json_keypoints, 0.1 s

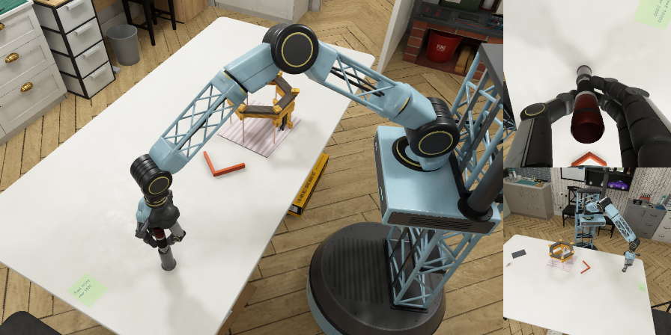R 811 318 140, 5 1 -100, 96 -28 5, 12, tips 0 -23 174, 30 12 175, 0 13 177, -30 95 176. Base. Camera 464 934 1154, 9 -67 -73, -99 -13 0
{"arm": {"points": [804.6, 316.6, 260.0, 795.2, 322.5, 139.5, 826.3, 313.4, 141.0], "thumb": [0.0, -22.8, 174.1], "index": [30.3, 11.8, 175.4], "middle": [0.0, 13.0, 176.6], "ring": [-30.3, 94.8, 176.1]}, "base": [0.0, 0.0, 0.000]}

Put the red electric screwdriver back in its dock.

{"arm": {"points": [804.7, 316.6, 256.8, 801.0, 321.0, 136.5, 820.8, 315.2, 137.4], "thumb": [0.0, -4.1, 167.0], "index": [30.3, -4.1, 168.4], "middle": [0.0, -2.7, 169.6], "ring": [-30.3, 94.7, 176.1]}}
